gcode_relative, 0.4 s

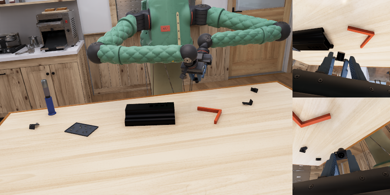R 683 15 184, -50 34 -80, -58 -81 2, 29. L 653 36 188, 52 -36 -78, 57 82 0, 43. Base. Camera 1909 -367 635, -92 8 -39, 12 99 -8

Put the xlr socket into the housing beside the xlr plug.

T1 G91 G1 X3.6 Y-4.7 Z4.7 A-0.7 B-0.2 C-0.5 S0.0
T2 G91 G1 X-23.1 Y49.2 Z5.1 A-5.9 B7.4 C9.9 S42.9
